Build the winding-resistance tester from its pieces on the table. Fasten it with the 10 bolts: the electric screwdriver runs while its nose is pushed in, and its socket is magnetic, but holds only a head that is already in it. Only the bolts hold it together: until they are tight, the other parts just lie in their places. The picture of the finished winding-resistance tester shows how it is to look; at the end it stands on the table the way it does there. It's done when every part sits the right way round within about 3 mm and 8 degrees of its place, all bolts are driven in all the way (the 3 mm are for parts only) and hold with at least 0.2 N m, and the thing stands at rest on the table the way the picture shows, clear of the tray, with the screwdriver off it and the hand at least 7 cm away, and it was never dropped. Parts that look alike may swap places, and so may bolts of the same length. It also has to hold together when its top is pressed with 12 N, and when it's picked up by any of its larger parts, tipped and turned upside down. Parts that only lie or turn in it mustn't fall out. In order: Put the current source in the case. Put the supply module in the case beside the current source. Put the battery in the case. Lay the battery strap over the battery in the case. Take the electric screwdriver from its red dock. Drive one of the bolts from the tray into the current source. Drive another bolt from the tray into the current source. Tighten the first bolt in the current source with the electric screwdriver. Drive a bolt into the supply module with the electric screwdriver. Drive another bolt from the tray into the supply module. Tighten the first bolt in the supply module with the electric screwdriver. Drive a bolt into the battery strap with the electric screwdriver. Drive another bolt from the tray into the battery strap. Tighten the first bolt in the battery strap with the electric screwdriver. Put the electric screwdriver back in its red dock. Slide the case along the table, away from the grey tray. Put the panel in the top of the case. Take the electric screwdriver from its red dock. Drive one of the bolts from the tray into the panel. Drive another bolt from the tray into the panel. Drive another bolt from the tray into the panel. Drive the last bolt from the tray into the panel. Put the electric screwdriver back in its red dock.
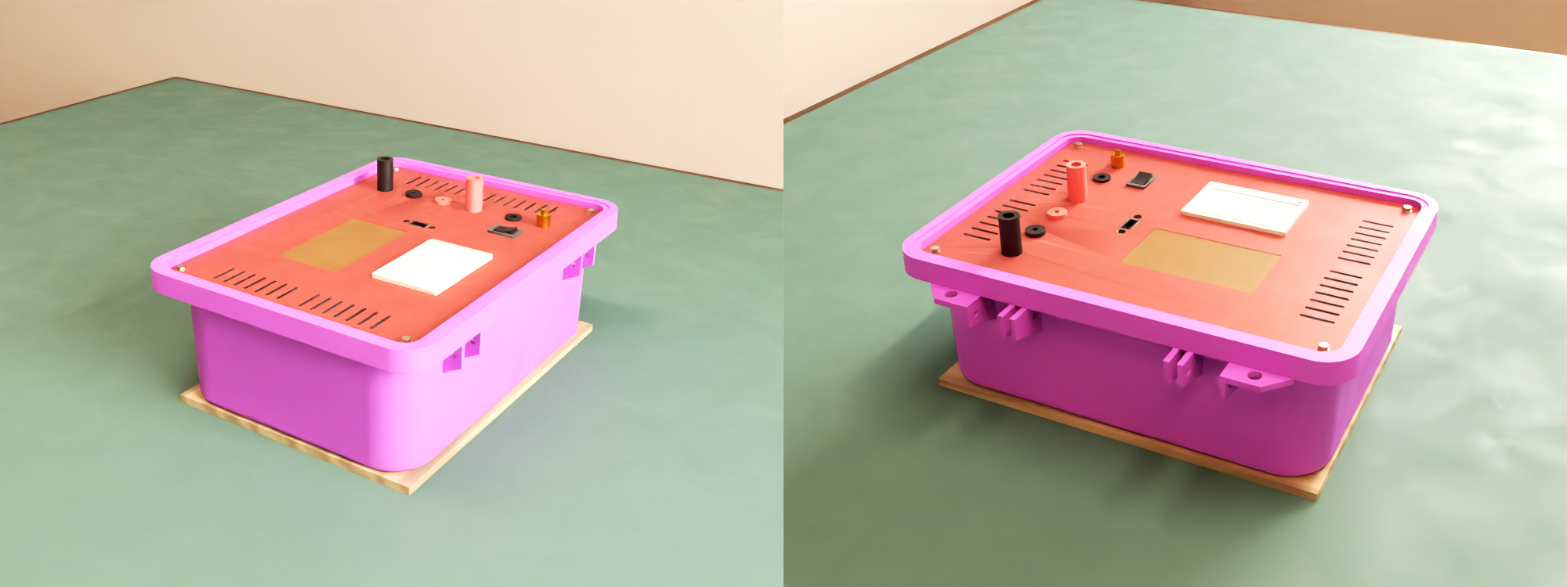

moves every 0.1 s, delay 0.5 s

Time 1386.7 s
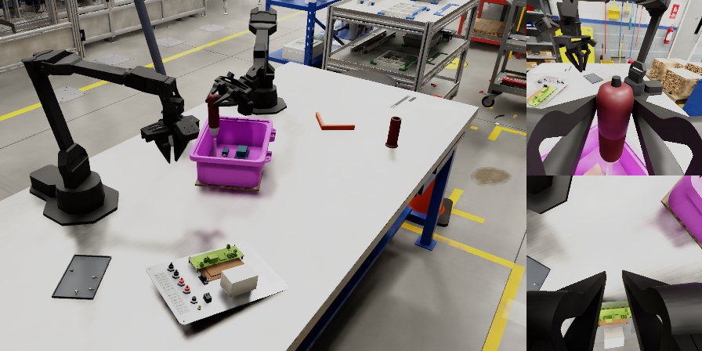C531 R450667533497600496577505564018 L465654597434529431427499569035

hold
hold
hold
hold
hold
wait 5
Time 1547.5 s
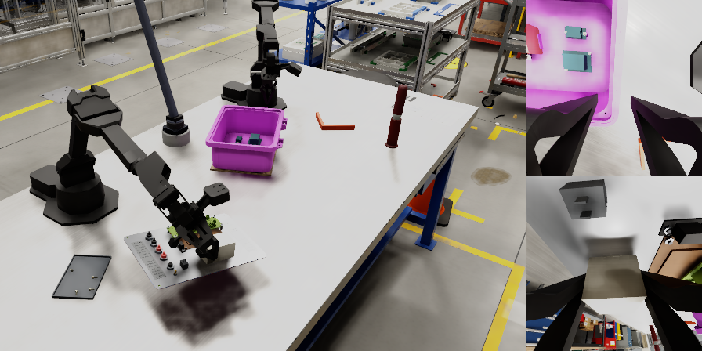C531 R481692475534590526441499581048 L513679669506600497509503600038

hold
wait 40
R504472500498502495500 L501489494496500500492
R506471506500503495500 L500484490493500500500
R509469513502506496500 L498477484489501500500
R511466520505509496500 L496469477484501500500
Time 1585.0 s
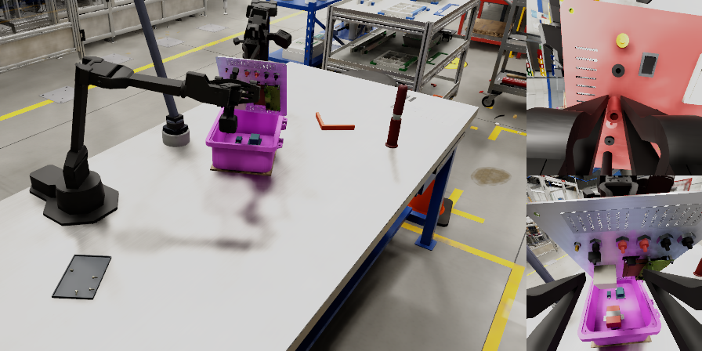C531 R490636593510527596599502489066 L493627604490557419501582557014

R481518438480506479460 L492507519508500500500
R480522438477505478468 L494503514505500500500
R478524439475503479500 L496499509
R475526440473501480500 L498495505
R472526442472499481500 L498491503498500501500
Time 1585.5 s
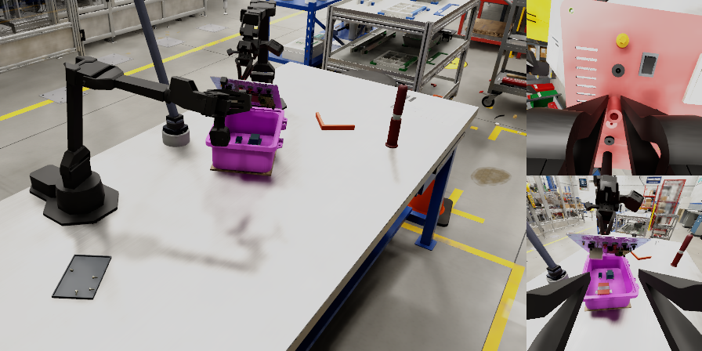C531 R487638570519536592598488484051 L489643615493579439503561579014

R471527444472498482500
R470527445472496484500 L498486501
R469528446471493486500
R468528446471491489500
R467528447471489491500
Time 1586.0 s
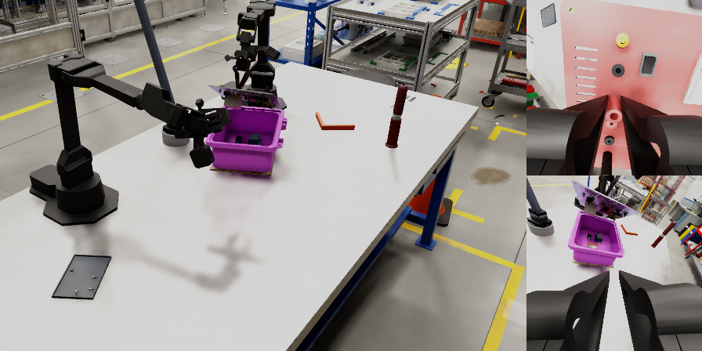C531 R479650547534555576591460488010 L488650620494586449503551586014

R466529448471487493500
R465530449472485495500
R464532450473483497500
R462534451475481499500
R460534452476479501500
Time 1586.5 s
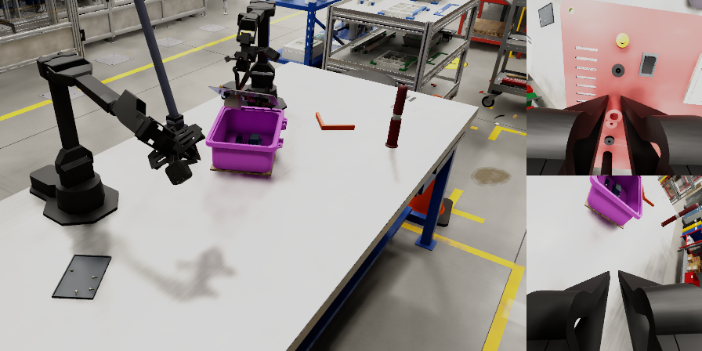C531 R467664526540573555581444515010 L488650621493586449503551586014

R458535453477478503500
R456535454478476504500
R455535455480474505500
R454535456482472507500
R454534457483471508500
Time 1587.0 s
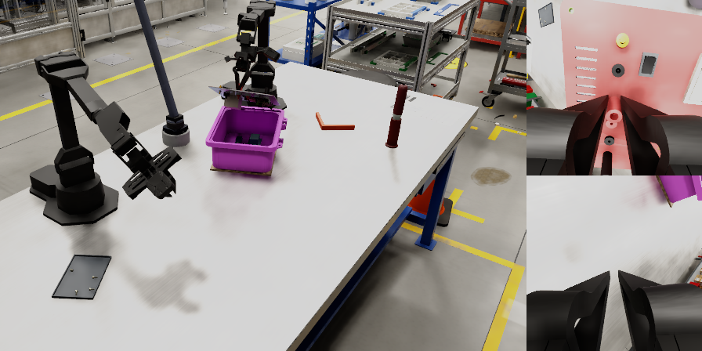C531 R453678507534588534571452552010 L488650621493586449503551586014

R455533459485470509500
R456531462487471509500
R460528467489473509500
R465524472491476508500
R471519477493479506500 L499485500
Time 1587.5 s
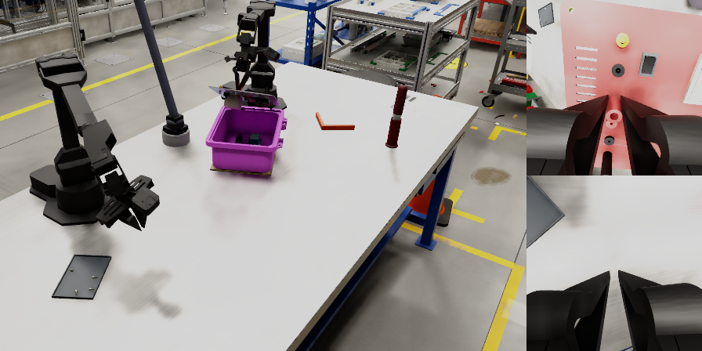C531 R435692490519597517548476584010 L488650621493586449503551586014

R477515481495482505500
R482510484496487504500
R487507488497491503500
hold
hold
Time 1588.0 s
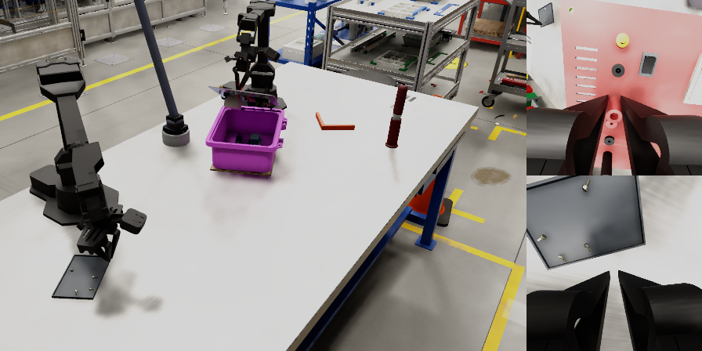C531 R418705477503600505513495599010 L488650621493586449503551586014

hold
hold
hold
hold
hold
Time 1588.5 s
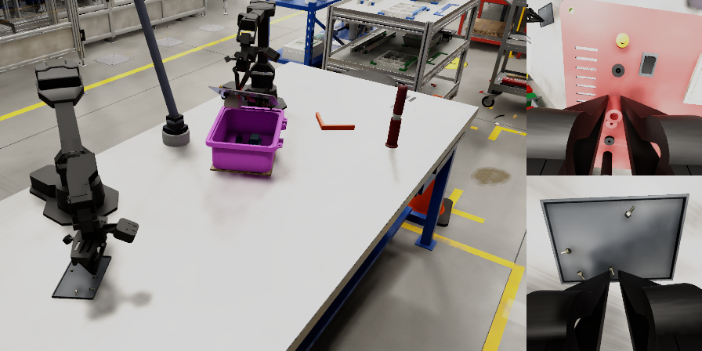C531 R412710472496600501495499600010 L488650621493586449503551586014

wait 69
L499483500
L500480501494500501500
L501479502493500501500
L502482502492500501500
L504484502
L504485502492499501500
L504486501
L503487501
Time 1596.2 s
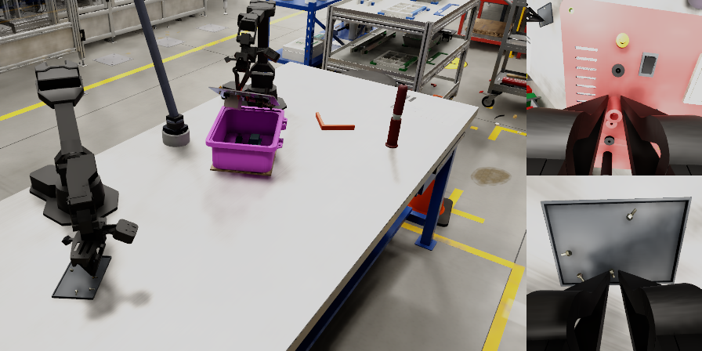C531 R411710472496600501494499600010 L487651621493586450503551586014

L501485501
L501483502493500501500
L501481502
hold
hold
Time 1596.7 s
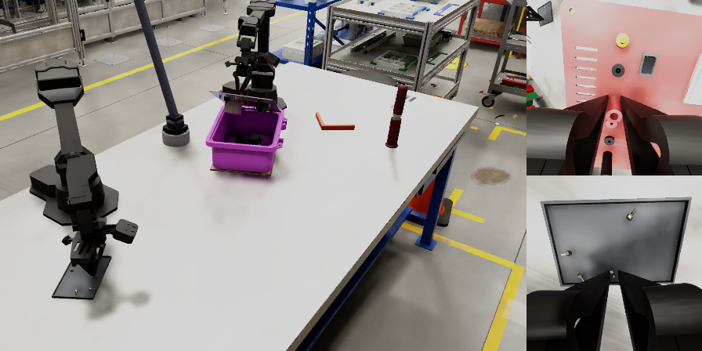C531 R411710472496600501494499600010 L488655620493585448503552585014

hold
hold
hold
hold
hold
